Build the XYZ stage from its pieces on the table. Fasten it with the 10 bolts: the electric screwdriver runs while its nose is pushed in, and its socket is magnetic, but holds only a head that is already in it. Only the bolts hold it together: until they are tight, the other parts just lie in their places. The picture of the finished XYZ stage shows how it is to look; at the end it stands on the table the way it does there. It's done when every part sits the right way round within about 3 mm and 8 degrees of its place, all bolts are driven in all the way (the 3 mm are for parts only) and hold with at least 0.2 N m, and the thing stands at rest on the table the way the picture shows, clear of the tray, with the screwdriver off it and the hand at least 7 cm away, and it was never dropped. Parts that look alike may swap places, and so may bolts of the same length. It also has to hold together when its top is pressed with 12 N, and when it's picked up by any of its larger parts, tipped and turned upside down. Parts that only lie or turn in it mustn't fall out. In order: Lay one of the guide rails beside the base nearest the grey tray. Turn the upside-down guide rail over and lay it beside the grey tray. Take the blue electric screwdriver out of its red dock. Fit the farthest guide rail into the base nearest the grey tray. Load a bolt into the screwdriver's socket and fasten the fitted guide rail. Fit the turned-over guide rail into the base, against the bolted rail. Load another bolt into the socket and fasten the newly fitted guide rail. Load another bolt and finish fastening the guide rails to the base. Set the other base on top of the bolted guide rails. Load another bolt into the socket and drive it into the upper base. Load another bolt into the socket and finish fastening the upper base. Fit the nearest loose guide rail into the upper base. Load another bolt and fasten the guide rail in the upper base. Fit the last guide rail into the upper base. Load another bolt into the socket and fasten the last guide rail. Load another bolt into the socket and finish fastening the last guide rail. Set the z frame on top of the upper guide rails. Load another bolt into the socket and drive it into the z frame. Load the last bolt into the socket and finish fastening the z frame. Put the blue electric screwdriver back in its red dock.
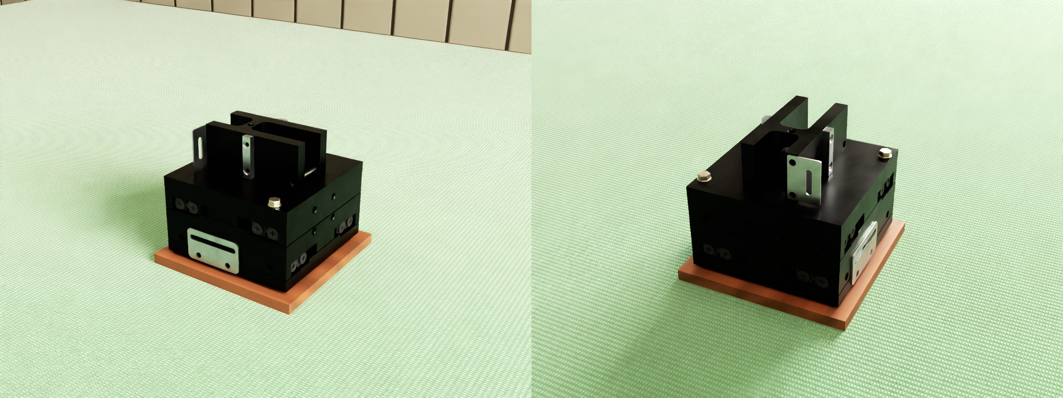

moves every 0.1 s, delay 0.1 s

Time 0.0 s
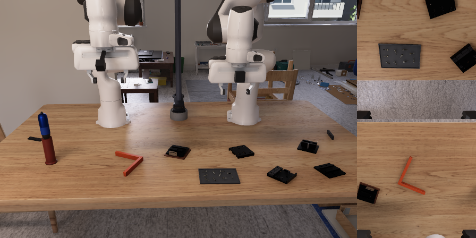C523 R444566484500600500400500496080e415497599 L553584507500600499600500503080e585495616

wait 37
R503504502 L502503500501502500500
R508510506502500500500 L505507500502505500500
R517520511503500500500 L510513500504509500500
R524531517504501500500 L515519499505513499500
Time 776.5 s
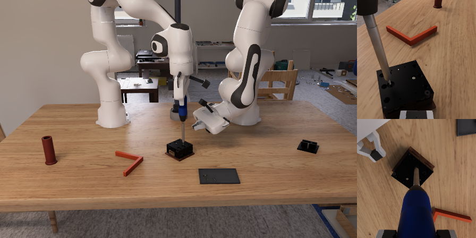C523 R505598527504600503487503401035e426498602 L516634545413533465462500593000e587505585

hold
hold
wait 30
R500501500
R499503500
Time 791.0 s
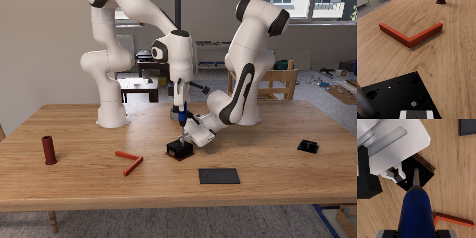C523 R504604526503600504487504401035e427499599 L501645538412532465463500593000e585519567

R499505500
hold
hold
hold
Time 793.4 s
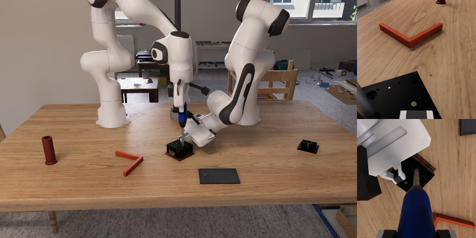C523 R504605526504600504487504401035e427499598 L501645538412532465463500593000e585519567

hold
hold
R499505500
hold
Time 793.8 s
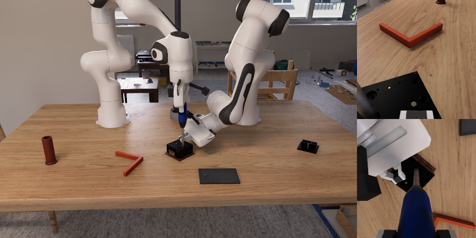C523 R504605526504600504487504401035e427499598 L501645538412532465463500593000e585519567

R499505500
hold
R499506500
hold
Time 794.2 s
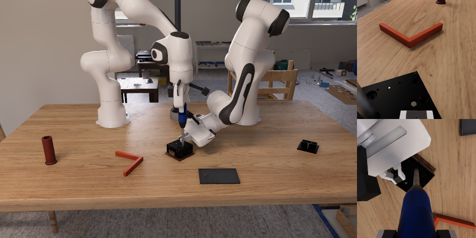C523 R504606526504600504487504401035e427499598 L501645538412532465463500593000e585519567

hold
hold
hold
hold
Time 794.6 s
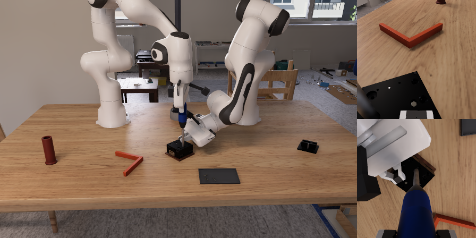C523 R504606526504600504487504401035e427499598 L501645538412532465463500593000e585519567

hold
hold
hold
hold
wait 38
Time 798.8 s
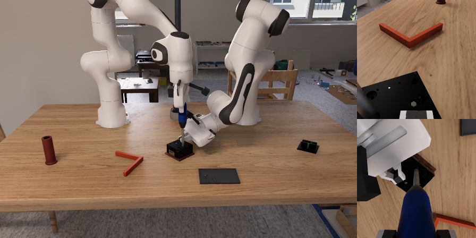C523 R504606526504600504487504401035e427499598 L501645538412532465463500593000e585519567

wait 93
R499504500
R499502500
R500496500
R500491500
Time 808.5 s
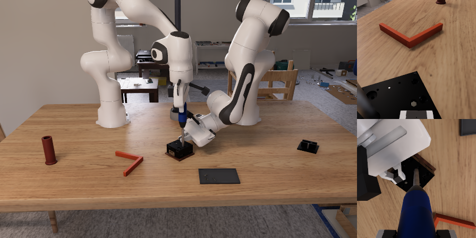C523 R504605526504600504487504401035e427499598 L501645538412532465463500593000e585519567

R500488501
R500483501
R500482500
R499483500
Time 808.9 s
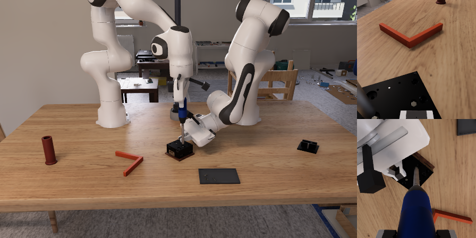C523 R504600527503600503487503401035e426498601 L501645538412532465463500593000e585519567

R493484499 L502501501
R483485498 L505498503
R468488496 L508491504
R455490494499500501500 L511484504500501500514
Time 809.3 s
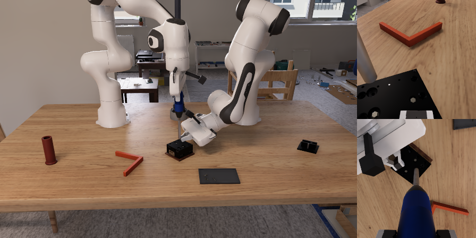C523 R499593526504600503487503401035e424497606 L503645539412533465463500593000e585519567

R448492492 L512485497501505497511
R447492491 L513490486502510493500
R449493491500500502500 L512496472502516488500
R450493491 L513503461503520484500
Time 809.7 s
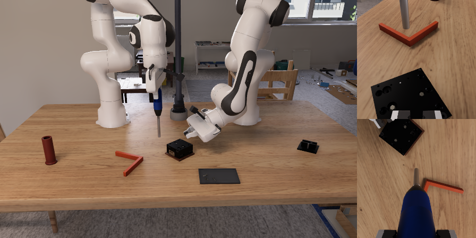C523 R477590522503600502487502401035e418495616 L508639536412539474472500596011e587512575

R451493492 L514506454502522482500e492507493
R451493492499501501500 L514507453500523481500e482507493
R452493492 L514507453498524480500e476509493
R453494492499500502500 L516508451497524479500
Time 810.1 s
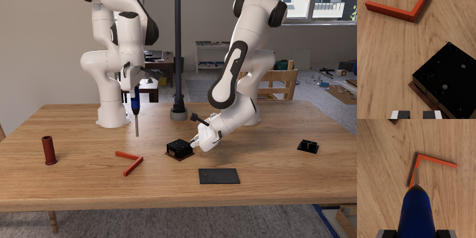C523 R456588519501600501487501401035e414495623 L514642517421561504506501600011e584514573

R458494493 L517507450495525479500
R471495495 L517508449492525480500
R484497497 L517509450491524481500
R494498498 L515513456491521483500
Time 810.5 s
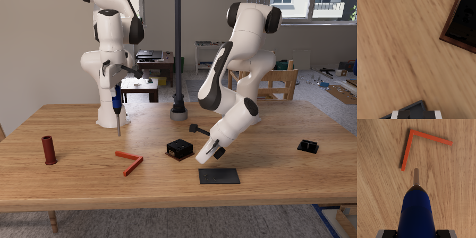C523 R441586516500600500487500401035e412495626 L521645495448582524543501590011e577521566

L512516467492516488500
L506518481495509493500
R500499500 L503516491
L500510498499501499500
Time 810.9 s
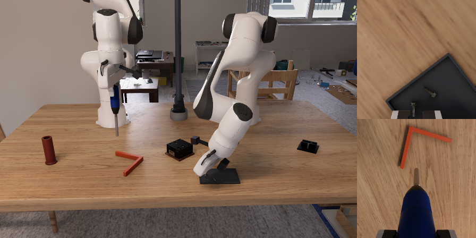C523 R440586516500600500487500401035e412495626 L525651483466591526560500580011e572531560

L501505499
hold
hold
hold
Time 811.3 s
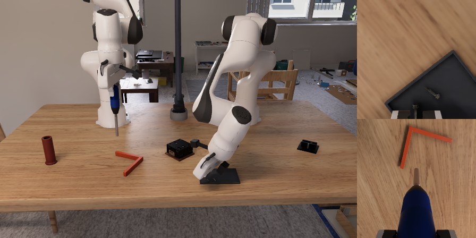C523 R440586516500600500487500401035e412495626 L526653483467591525561500579011e571533559

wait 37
L499501500
L499502500
L499504501
L499505501
L498506501500501500500
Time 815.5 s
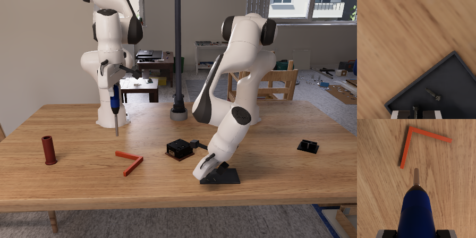C523 R440586516500600500487500401035e412495626 L525654483467591525561500580011e571533558

L498505501
L498505501
L499505501
L499504501
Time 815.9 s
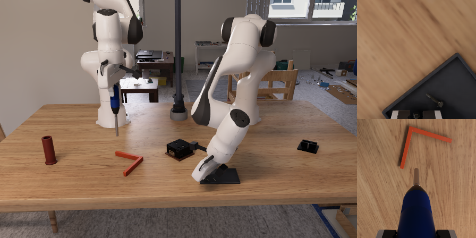C523 R440586516500600500487500401035e412495626 L525656483467591525561500579011e571534558

L499503500
hold
L500501500
L500501500
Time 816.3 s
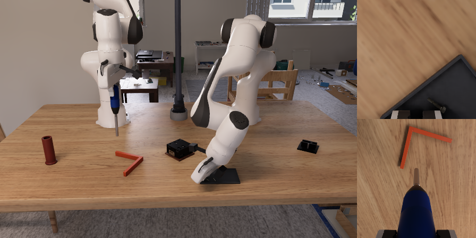C523 R440586516500600500487500401035e412495626 L524657483467591526561500579011e570535557

hold
hold
L500501500
hold
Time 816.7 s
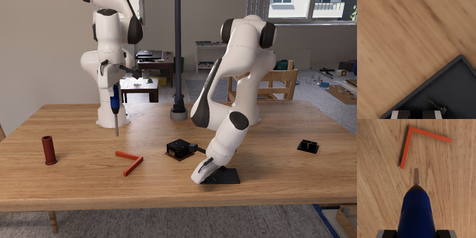C523 R440586516500600500487500401035e412495626 L524658483467591525561500579011e570536557

hold
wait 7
L500500500500500500497
hold
hold
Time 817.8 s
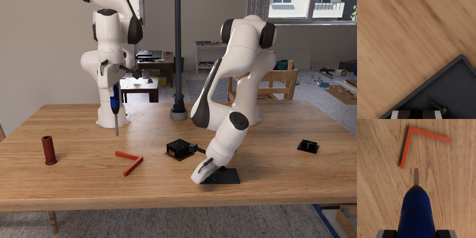C523 R440586516500600500487500401035e412495626 L524658483467591525561500579011e570536557

L500500500500500500497
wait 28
L500499500
L500497500
L502495502
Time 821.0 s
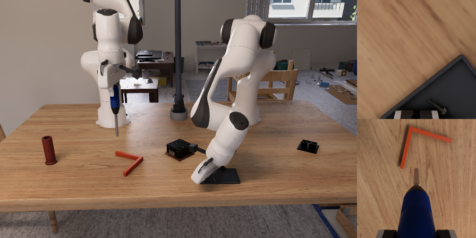C523 R440586516500600500487500401035e412495626 L524658483467591525561500579006e570536557

L506494506
L512495511
L516496516
L516499517
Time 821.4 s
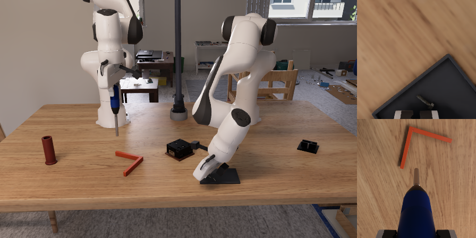C523 R440586516500600500487500401035e412495626 L527656486467591525561500579006e572532559

L513502515
L508505510
L504505504
L501504501
